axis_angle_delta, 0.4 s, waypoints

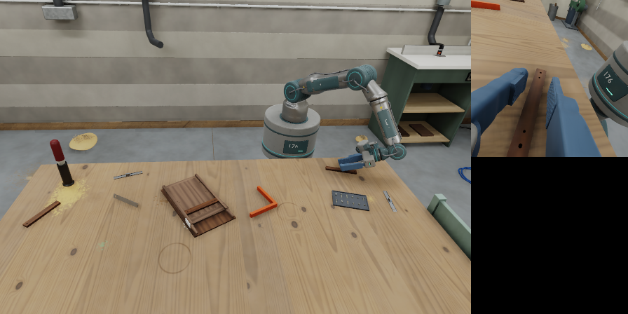R 497 124 798, -27 -87 -42, -96 29 0, 34. Base. Camera 1674 -530 1654, -82 9 -56, 9 100 3

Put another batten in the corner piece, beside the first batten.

position: 0.4 -0.4 -2.0; rotation: 0.78 -0.48 0.41 0.3; gripper: 3.4
base: 0.0 0.0 0.0
